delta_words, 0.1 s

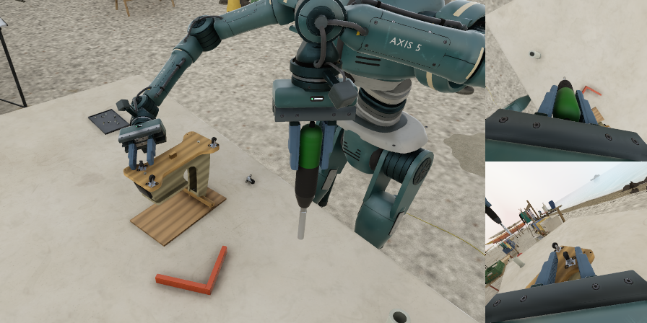R -244 601 809, 13 14 -98, -96 26 -9, 34. L 100 376 510, 1 99 -14, -100 1 -3, 34. Base. Camera 800, 0 60 80, 100 0 0

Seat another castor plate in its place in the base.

R left 1 up 2 away 3 tipaway 12 cw 4 tipright 17 close 1 L up 2 close 34 B500500500
